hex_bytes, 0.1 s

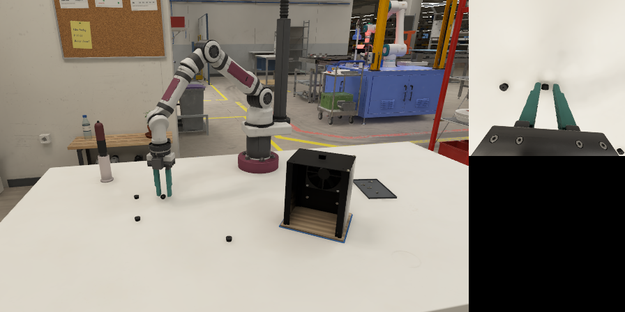R -237 474 960, 0 100 0, 99 0 -15, 25. Camera 497, 0 34 94, 100 1 0

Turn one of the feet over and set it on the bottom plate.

8117FB8087FB74A7FCAF0
